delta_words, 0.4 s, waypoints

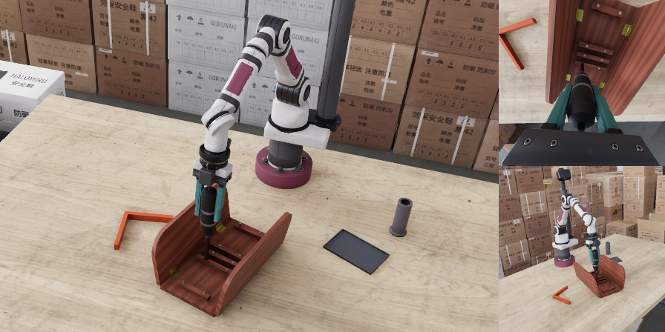R -27 1014 1189, -5 99 -12, 92 1 -38, 37. Camera 1195, 4 59 81, 100 -7 0

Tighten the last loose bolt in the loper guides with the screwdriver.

R left 1 down 2 away 2 tipaway 0 close 10
